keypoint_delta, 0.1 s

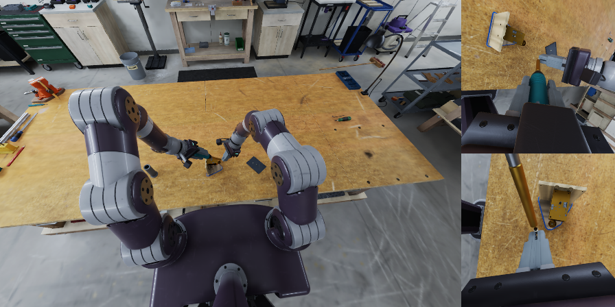R -31 752 448, -39 91 -14, -40 -3 92, 2. L -134 633 400, 56 79 27, 76 -61 22, 29. Base. Camera 916, 0 84 54, 100 0 0

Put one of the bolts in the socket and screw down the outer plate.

R500500500498500504502500496 L502500501478519495522483507 B500500500
